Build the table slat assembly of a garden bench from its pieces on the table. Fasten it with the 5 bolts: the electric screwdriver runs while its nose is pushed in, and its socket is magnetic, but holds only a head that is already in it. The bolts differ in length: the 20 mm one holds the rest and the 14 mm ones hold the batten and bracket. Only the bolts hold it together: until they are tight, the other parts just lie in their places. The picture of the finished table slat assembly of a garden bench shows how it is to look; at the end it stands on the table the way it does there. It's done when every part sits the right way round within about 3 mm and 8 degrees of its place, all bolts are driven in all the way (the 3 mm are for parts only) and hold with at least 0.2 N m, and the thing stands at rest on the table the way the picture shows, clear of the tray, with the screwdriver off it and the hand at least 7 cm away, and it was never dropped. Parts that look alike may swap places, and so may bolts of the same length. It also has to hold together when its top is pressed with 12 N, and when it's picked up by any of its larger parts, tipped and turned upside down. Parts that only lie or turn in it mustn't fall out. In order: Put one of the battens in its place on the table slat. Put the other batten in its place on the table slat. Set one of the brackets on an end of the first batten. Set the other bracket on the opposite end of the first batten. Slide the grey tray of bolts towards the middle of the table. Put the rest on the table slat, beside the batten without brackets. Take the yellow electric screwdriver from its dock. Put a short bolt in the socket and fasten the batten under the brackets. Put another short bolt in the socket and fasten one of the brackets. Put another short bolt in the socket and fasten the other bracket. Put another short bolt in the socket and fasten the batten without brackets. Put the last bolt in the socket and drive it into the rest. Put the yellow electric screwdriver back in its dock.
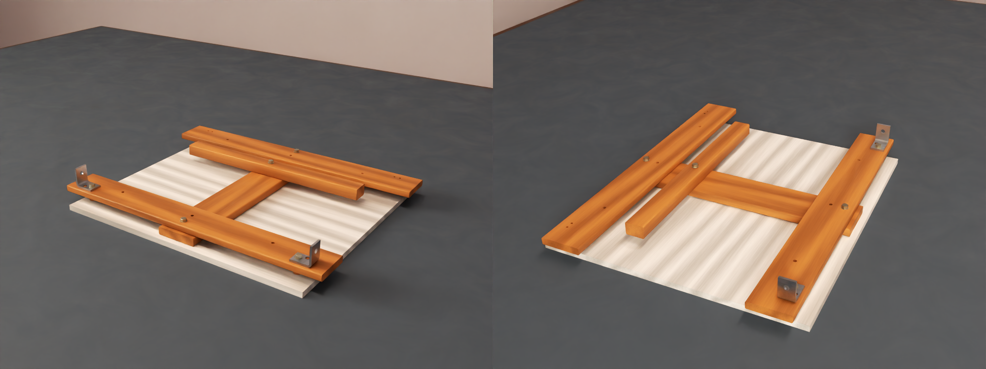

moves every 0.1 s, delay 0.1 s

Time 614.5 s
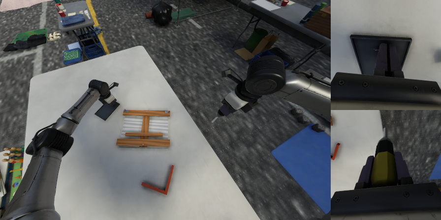C562 R564599301500600500587500550032e634565261 L409668349499600501580501440002e392611270 E500562

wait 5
L501500500500500500515
L501500500500500500507
hold
hold
hold
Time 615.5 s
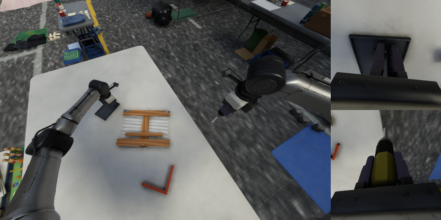C562 R564599301500600500587500550032e634565261 L409668348499600501580501440017e392611270 E500562

hold
hold
hold
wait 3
L499498500
L499496501500497500500
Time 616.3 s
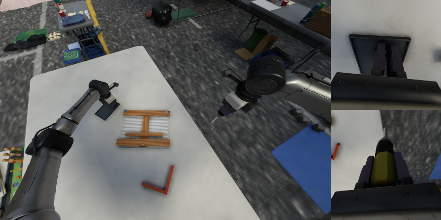C562 R564599301500600500587500550032e634565261 L409668348499600501580501440009e392611269 E500562

L499494501500493500500
L499493502500488500500e498495502
L498492502500481500500
L497492503500474500500
L497494503500468500500
